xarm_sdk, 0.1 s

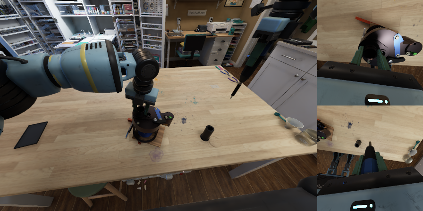R 538 -388 385, 0 0 -100, 39 -92 0, 32. L 518 34 200, 7 17 -98, -29 -94 -19, 38. Base. Head -6 45. Camera 201 -9 538, 70 -8 -71, -11 -99 0
right.set_servo_cartesian([538.1, -388.1, 384.7, -179.8, 0.1, 23.2])
right.set_gripper_position(244)
left.set_servo_cartesian([518.1, 34.1, 199.7, -169.3, -0.7, -17.3])
left.set_gripper_position(294)
base.move(0.0, 0.0, 0.0)
head.move(-6.3, 44.9)

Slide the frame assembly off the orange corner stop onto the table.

right.set_servo_cartesian([537.5, -387.7, 386.2, -179.9, 0.1, 23.2])
right.set_gripper_position(8)
left.set_servo_cartesian([518.2, 34.1, 205.7, -169.2, -0.7, -17.3])
left.set_gripper_position(217)
base.move(0.0, 0.1, 0.0)
